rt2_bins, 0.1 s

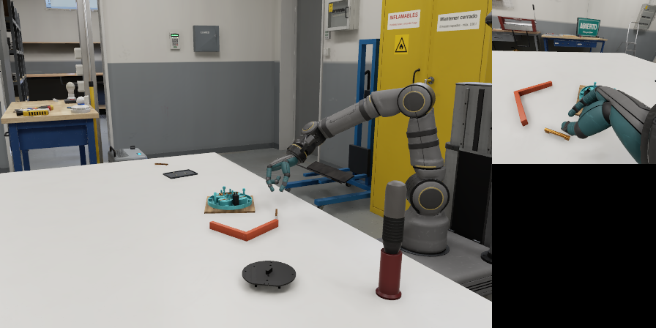R 423 -208 75, 33 55 -77, 84 -54 -3, 5, tips 13 26 105, 13 52 105, 5 36 62. Base. Camera 998 905 448, -38 -89 -23, -92 40 -1

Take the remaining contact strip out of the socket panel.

0 128 128 130 128 128 128 238 128 128 128 128 128 128 128 128 128 128 128 128
